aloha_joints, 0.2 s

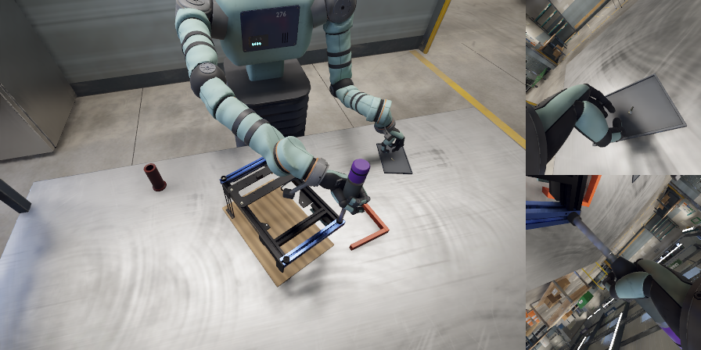R joints 87 19 -80 38 -17 18 2, 748 55 255, 95 24 -18, -28 94 -18, 0, tips 30 55 85, 16 29 61, 4 28 61. L joints 11 10 5 108 26 -135 138, 407 376 20, 15 -7 -99, 9 -99 9, 5, tips 14 -27 90, 15 -52 91, 5 -37 62. Torso joints 255. Base. Camera 996 -194 744, -63 10 -77, 20 98 -4
[0.190, 0.182, 0.082, 1.890, 0.462, -2.350, 2.415, 0.06, 0.014, -0.027, 0.090, 0.015, -0.052, 0.091, 0.005, -0.037, 0.062, 1.515, 0.327, -1.393, 0.664, -0.297, 0.320, 0.031, 0.00, 0.030, 0.055, 0.085, 0.016, 0.029, 0.061, 0.004, 0.028, 0.061, 0.255, 0.000, 0.000, 0.000]

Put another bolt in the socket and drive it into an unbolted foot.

[0.191, 0.182, 0.082, 1.888, 0.462, -2.350, 2.415, 0.06, 0.014, -0.027, 0.090, 0.014, -0.052, 0.091, 0.005, -0.037, 0.063, 1.505, 0.321, -1.377, 0.656, -0.301, 0.322, 0.010, 0.00, 0.028, 0.057, 0.084, 0.018, 0.038, 0.047, 0.005, 0.039, 0.047, 0.255, 0.000, 0.000, 0.000]
